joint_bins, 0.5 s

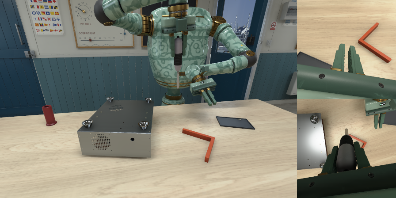R joints 98 39 -81 102 -117 120 27, 442 -151 342, -14 12 -98, 5 99 11, 31. L joints 60 14 -104 107 34 -121 -51, 451 19 126, 86 5 -51, -9 -96 -25, 9. Torso joints 362. Base. Camera 980 -356 364, -92 15 -35, 16 99 -1

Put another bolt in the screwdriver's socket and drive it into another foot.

122 199 125 217 107 121 149 1 128 128 128 128 128 128 128 22 128 128 128 128
